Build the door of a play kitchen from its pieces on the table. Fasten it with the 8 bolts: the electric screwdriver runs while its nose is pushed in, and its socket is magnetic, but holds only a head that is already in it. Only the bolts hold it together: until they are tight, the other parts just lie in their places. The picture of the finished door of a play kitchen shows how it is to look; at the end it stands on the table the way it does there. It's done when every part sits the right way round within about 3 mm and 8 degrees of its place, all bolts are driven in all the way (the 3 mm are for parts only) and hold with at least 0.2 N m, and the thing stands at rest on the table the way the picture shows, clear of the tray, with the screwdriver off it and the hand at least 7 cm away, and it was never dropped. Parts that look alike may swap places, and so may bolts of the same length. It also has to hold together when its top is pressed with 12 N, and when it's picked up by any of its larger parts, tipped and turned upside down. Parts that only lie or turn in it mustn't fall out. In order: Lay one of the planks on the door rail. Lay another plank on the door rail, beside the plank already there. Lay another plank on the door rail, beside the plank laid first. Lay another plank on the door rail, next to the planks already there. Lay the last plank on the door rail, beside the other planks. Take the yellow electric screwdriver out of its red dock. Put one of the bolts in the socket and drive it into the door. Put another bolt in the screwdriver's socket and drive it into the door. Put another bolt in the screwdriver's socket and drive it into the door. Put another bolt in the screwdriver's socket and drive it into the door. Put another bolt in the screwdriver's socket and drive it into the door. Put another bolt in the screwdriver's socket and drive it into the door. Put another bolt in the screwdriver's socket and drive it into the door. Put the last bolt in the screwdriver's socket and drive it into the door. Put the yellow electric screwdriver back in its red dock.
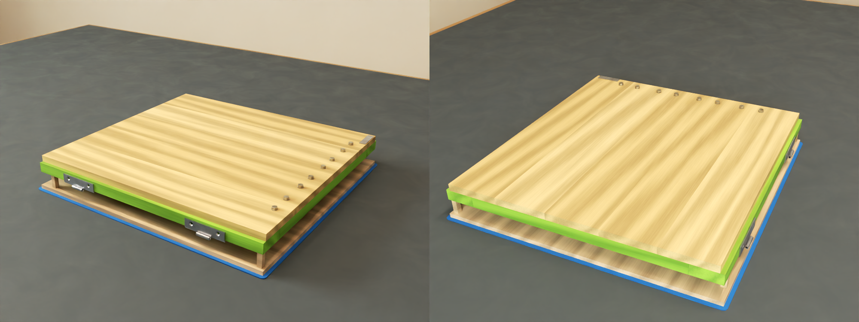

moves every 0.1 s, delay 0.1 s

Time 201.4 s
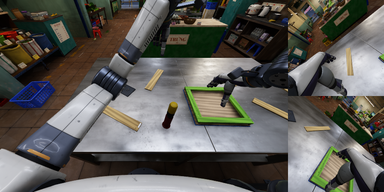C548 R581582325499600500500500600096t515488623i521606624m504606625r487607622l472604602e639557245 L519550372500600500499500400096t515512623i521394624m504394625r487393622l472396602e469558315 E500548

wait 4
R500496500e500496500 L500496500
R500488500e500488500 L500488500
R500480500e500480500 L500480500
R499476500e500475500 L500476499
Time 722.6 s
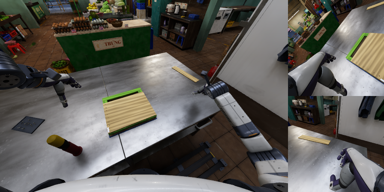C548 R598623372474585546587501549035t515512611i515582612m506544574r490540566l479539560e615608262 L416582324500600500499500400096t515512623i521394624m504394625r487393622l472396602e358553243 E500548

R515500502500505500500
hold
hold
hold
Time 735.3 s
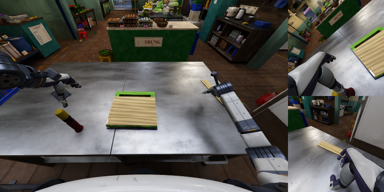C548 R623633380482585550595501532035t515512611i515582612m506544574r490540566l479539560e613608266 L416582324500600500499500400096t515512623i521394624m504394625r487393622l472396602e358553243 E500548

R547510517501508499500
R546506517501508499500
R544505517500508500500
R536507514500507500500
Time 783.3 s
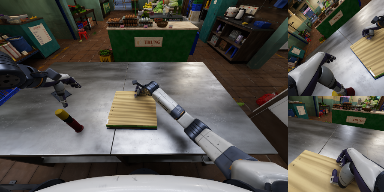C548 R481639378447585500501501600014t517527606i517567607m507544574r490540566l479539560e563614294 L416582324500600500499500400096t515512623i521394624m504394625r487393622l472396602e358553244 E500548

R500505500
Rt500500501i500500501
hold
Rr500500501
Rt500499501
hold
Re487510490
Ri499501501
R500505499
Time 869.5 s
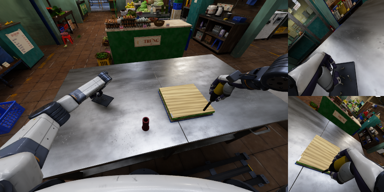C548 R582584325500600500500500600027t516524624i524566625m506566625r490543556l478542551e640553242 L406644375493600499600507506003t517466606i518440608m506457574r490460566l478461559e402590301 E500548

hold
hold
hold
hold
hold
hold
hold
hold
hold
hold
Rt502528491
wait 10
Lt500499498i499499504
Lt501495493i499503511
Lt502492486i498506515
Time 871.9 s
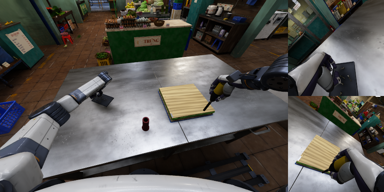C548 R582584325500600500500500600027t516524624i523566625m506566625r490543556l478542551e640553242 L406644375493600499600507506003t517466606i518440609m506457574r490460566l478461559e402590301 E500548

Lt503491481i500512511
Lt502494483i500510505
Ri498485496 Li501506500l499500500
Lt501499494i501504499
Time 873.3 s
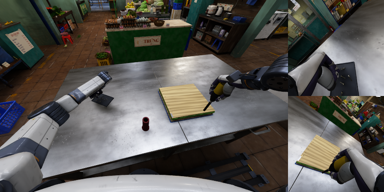C548 R582584325500600500500500600027t516524624i524566626m505566625r490543556l478542551e640553242 L406640375493600499600507502000t521456581i517452625m506457574r490460566l477461559e400588300 E500548

L497488503500517499500
L497492503500518499500
L498493503500519499500
L498493503500519499500
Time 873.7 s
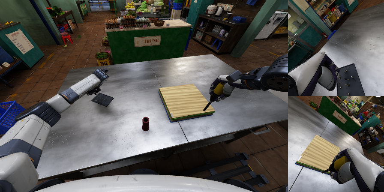C548 R582584325500600500500500600027t516524624i524566626m505566625r490543556l478542551e640553242 L405635377494600500597506478000t521456581i517452625m506457574r490460566l477461559e393586296 E500548

Rt502528491 L497494503500519499500e482491489
L497495503500519498500
L496496503500519498500
L496498502499519499500
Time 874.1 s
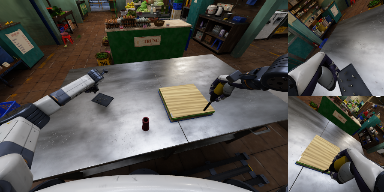C548 R582584325500600500500500600027t515524624i524566626m506566625r490543556l478542551e640553242 L404633378496600501588504452000t521456581i517452625m506457574r490460566l477461559e386583291 E500548

L497499502499519499500
L497499503500519499500
L497499503500518499500
L496500503499518499500
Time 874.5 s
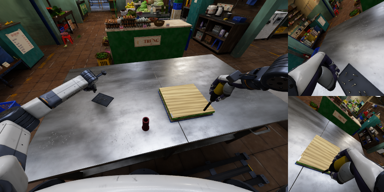C548 R582584325500600500500500600027t515524624i524566626m506566625r490543556l478542551e640553242 L403633379498600501573503432000t521456581i517452625m506457574r490460566l477461559e382581288 E500548

L497503503499518499500
L497511502500516499500
L498518502500512499500
L498522501500506499500
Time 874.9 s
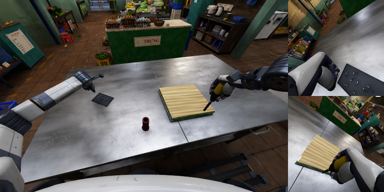C548 R582584325500600500500500600027t515524624i524566626m506566625r490543556l478542551e640553242 L402636380499600500552501415000t521456581i517452625m506457574r490460566l477461559e378581283 E500548

L500518501
L500511500
hold
L500500500500500500500
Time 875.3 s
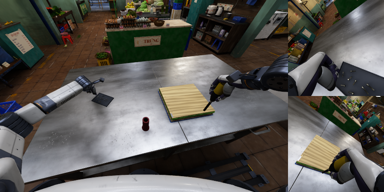C548 R582584325500600500500500600027t515524624i524566626m506566625r490543556l478542551e640553242 L402642381500600500549500413000t521456581i517452625m506457574r490460566l477461559e379583283 E500548

hold
hold
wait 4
L500503499e499497500
L500505499
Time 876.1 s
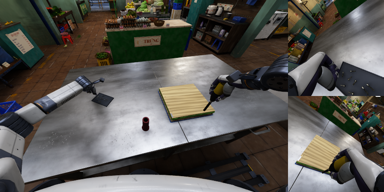C548 R582584325500600500500500600027t515524624i524566626m506566625r490543556l478542551e640553242 L402642381500600500549500413000t521456581i517452625m506457574r490460566l477461559e379583283 E500548

L499506499
L500506500
L500506500
L501505500
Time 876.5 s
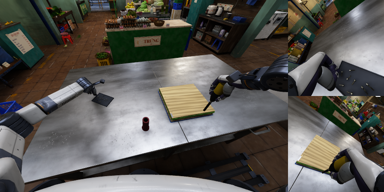C548 R582584325500600500500500600027t515524624i524566626m505566625r490543556l478542551e640553242 L402645380500600500549500413000t521456581i517452625m506457574r490460566l477461559e379583283 E500548

hold
L500501500
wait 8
L500501500
L500502499
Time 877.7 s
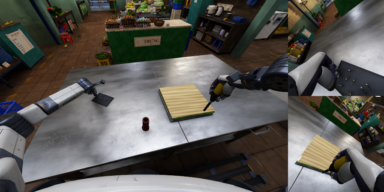C548 R582584325500600500500500600027t515524624i524566626m505566625r490543556l478542551e640553242 L402645381500600500549500413000t521456581i517452625m506457574r490460566l477461559e380584283 E500548

L500503499
hold
L500502500499500500500
Rt502528491 L500502500
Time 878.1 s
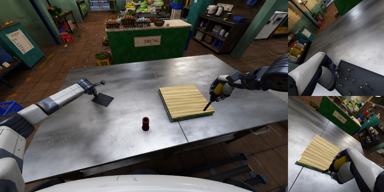C548 R582584325500600500500500600027t515524624i524566626m506566625r490543556l478542551e640553242 L402646380500600500549500413000t521456581i517452625m506457574r490460566l477461559e380584284 E500548

L500502500
Rm500488495 L500500500
hold
hold
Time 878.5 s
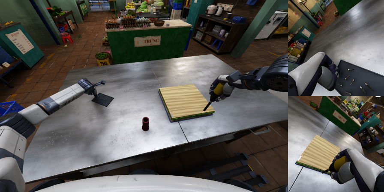C548 R582584325500600500500500600027t515524624i524566626m505566625r490543556l478542551e640553243 L402647381500600499549500413000t521456581i517452625m506457574r490460566l477461559e380584284 E500548

hold
hold
hold
hold
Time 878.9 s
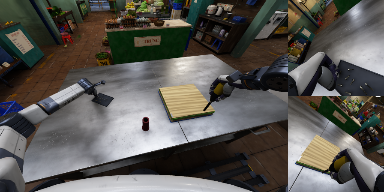C548 R582584325500600500500500600027t515524624i524566626m505566625r490543556l478542551e640553242 L402647380500600499549499413000t521456581i517452625m506457574r490460566l477461559e380584284 E500548

Li500501500
hold
hold
Li500499500
L501499499
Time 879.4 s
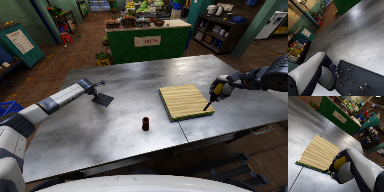C548 R582584325500600500500500600027t515524624i524566626m505566625r490543556l478542551e640553242 L402647380500600499549499413000t521456581i517454624m506457574r490460566l477461559e380584284 E500548

L502499498
L502499498i500498501
L503499497i500498501
L503500497
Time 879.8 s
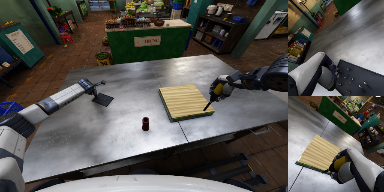C548 R582584325500600500500500600027t515524624i524566626m505566625r490543556l478542551e640553242 L403646380500600499549500413000t521456581i518453624m506457574r490460566l477461559e380584283 E500548

L503500497
L504500497
L504500497
L504500497
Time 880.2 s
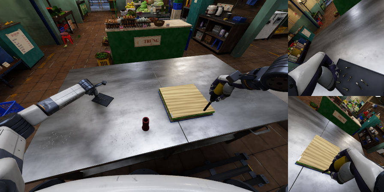C548 R582584325500600500500500600027t515524624i524566626m505566625r490543556l478542551e640553242 L405646378500600499549500413000t521456581i518452624m506457574r490460566l477461559e380584283 E500548

L503499497
L502497498
L500495500
L498490502
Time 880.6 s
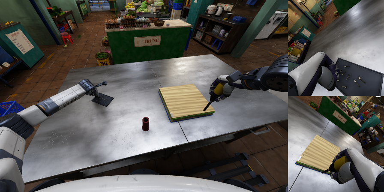C548 R582584325500600500500500600027t515524624i524566626m505566625r490543556l478542551e640553242 L405645378500600499549500413000t521456581i518452624m506457574r490460566l477461559e379584283 E500548

L498485502
L499479501
L500476500
L500484500
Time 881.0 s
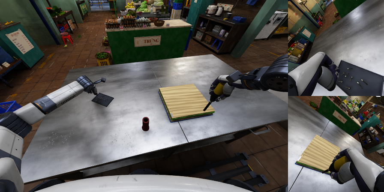C548 R582584325500600500500500600027t515524624i524566626m505566625r490543556l478542551e640553242 L405639378500600499549500413000t521456581i518452624m506457574r490460566l477461559e379582283 E500548

Ri498485495
L500500500
hold
hold
hold
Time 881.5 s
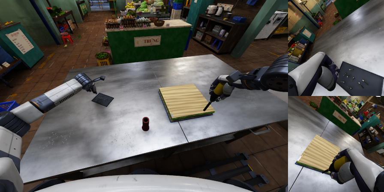C548 R582584325500600500500500600027t515524624i524566626m506566625r490543556l478542551e640553242 L405636378500600499549499413000t521456581i518452624m506457574r490460566l477461559e378581283 E500548

hold
hold
Rt503528491
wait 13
Li500499500
Lt499499510i498488503
Lt497512533i497473505
Lt495538543i497454502l501500500
Lt495551531i499457498
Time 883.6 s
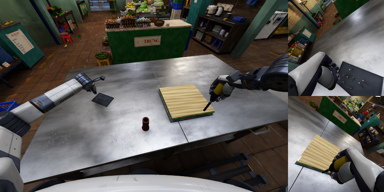C548 R582584325500600500500500600027t515524624i524566626m506566625r490543556l478542551e640553242 L405636378500600499549499413000t519460604i515435628m506457574r490460566l477461559e378581283 E500548

Lt497542511i500467495l501500500
Lt499523498
hold
Lt500505499
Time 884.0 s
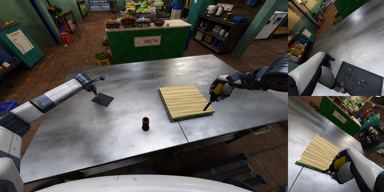C548 R582584325500600500500500600027t515524624i524566626m506566625r490543556l478542551e640553242 L405636378500600499549499413069t515510624i515396624m506457574r490460566l478461559e378581283 E500548

hold
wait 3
Rt504528491 L500500499t500495501i500503501
L497496493501497500500t500486501i500512501
L495492485501493501500t500485501i500512501
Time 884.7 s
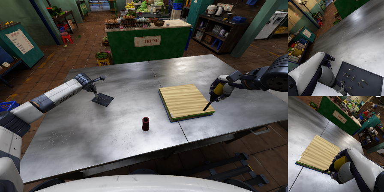C548 R582584325500600500500500600027t516524624i524566626m506566625r490543556l478542551e640553242 L405635377500600500551500414063t515507625i515401626m506457574r490460566l478461559e377581282 E500548

Ri497484495m500488496 L492495477501489501500i500511497
Rt503528491 L491503473501487500500t500495497i500510489
L493513480500490500500t500492491i501512482
L497521490500495500500t500488483i501510486e499504497
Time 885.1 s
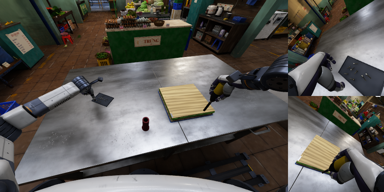C548 R582584325500600500500500600027t516524624i523566626m506566626r490543556l478542551e640553243 L402636368499600501563502423040t516493622i515419615m506457574r490460566l478461559e374581277 E500548

L499524497i501509493
L499521499t500490491i501510499
L500513499t501490497i501512500
Lt502489499i502512500
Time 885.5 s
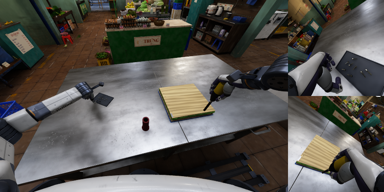C548 R582584325500600500500500600027t516524624i523566626m506566626r490543556l478542551e640553242 L401644367499600501564501423023t516481607i517430608m506457574r490460566l478461559e374582277 E500548

Rt502528490 Lt502491500i501505500
L500500501t501494500i501504500
Rt502528491 Lt500494500
L500500500t499501499i500503499
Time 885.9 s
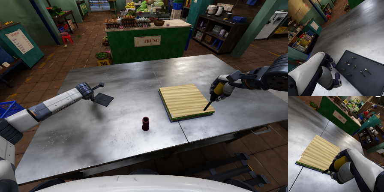C548 R582584325500600500500500600027t516524624i523566626m506566626r490543556l478542551e640553243 L401644367499600501564501423007t518469607i518439608m506457574r490460566l478461559e375583277 E500548

Lt500498497i501508496m500500498r500499498l501500498
Lt501492495i502512493m500500497r500500497l501500497
Lt501489495i502511494m500500497r500500497
Li501505498m500500497r500500497l501500497
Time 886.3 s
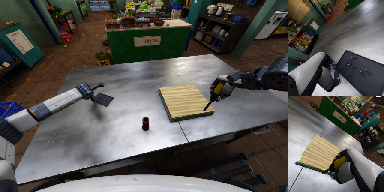C548 R582584325500600500500500600027t516524624i523566626m506566626r490543556l478542551e640553243 L401644367499600501564502423000t518463603i520450602m506457572r490460563l479461557e375583277 E500548

Lt499503502i498490505m500500502r500500502l500500502
Rt502528491 Lt499504503i498490505m500500502r500499503l500500502
Lt500504504
Lm500500502r500500502l500500502
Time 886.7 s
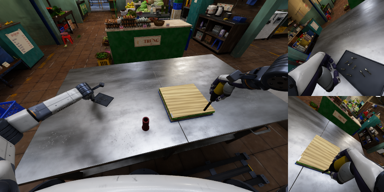C548 R582584325500600500500500600027t515524624i523566626m506566626r490543556l478542551e640553243 L401644367499600501564501423001t517465605i518441607m507457573r490460565l479461558e375583277 E500548

Lt500501501
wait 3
Rt501528491
hold
hold
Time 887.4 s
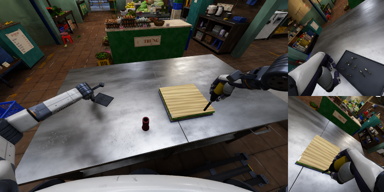C548 R582584325500600500500500600027t515524624i523566626m506566626r490543556l478542551e640553243 L401644367499600501564501423003t517466606i518440608m507457574r490460566l479461560e375583277 E500548

Rm500488495
Rt503528491i499485495
hold
Ri498485495
hold
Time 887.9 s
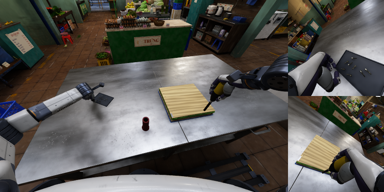C548 R582584325500600500500500600027t515524624i524566626m506566626r490543556l478542551e640553243 L401644367499600501564501423003t517466606i518440608m507457574r490460566l479461560e375583277 E500548

hold
hold
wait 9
Rt504528491
hold
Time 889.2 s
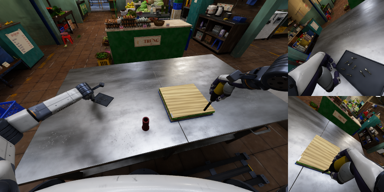C548 R582584325500600500500500600027t515524624i524566626m506566626r490543556l478542551e640553243 L401644367499600501564501423003t517466606i518440608m507457574r490460566l479461560e375583277 E500548

hold
hold
hold
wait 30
L501501501500504500500
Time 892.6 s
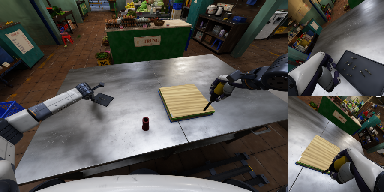C548 R582584325500600500500500600027t515524624i524566626m506566625r490543556l478542551e640553243 L401644367499600501564501423003t517466606i518440608m507457574r490460566l479461560e375583277 E500548

L501502502500509500500
L502503503500513500500
L503504504500516500500
L503505504500518500500
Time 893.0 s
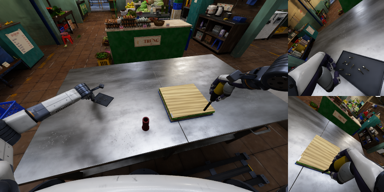C548 R582584325500600500500500600027t515524624i524566626m506566625r490543556l478542551e640553243 L403646369499600501550501413003t517466606i518440608m507457574r490460566l479461560e374582275 E500548

Rt502528491 L502504504500518500500
L503504503500515500500
L502504503500511500500
Rt503528491 L501505502500506500500
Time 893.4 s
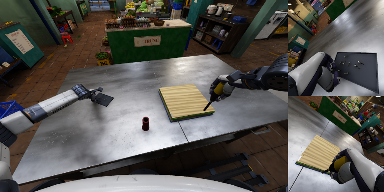C548 R582584325500600500500500600027t515524624i524566626m506566625r490543556l478542551e640553243 L404648370499600501530501405003t517466606i518440608m507457574r490460566l479461560e373582274 E500548

L500505501
hold
hold
hold
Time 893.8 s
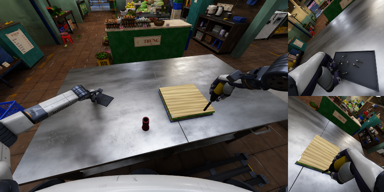C548 R582584325500600500500500600027t515524624i524566626m506566625r490543556l478542551e640553243 L404649371499600501528501404003t517466606i518440608m507457574r490460566l479461560e373582274 E500548

L500500500
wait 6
L499502500
L499503500
Ri498484495 L499504500500501500500
L499503500
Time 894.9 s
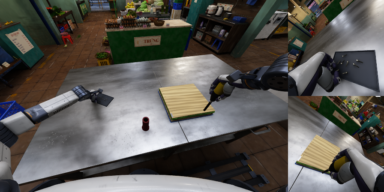C548 R582584325500600500500500600027t515524624i524566626m506566625r490543556l478542551e640553243 L403650371499600501528501404003t517466606i518440608m507457574r490460566l479461560e373583274 E500548

L498503500
L498504500
L500500500
Lt500501501
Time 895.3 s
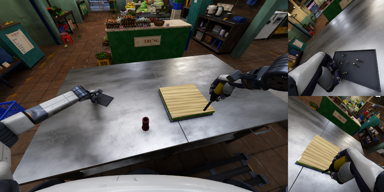C548 R582584325500600500500500600027t515524624i524566626m506566625r490543556l478542551e640553243 L403650371499600501527501404002t518465605i518440608m507457574r490460566l479461560e373583274 E500548

hold
hold
Rt504528491
hold
hold
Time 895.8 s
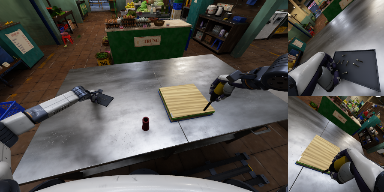C548 R582584325500600500500500600027t515524624i524566626m506566625r490543556l478542551e640553243 L403650371499600501527501404003t518466606i518440608m507457574r490460566l479461560e373583274 E500548

Ri497484494
Lt500501501
Rt503528491
L499501501500500499500
L499503502
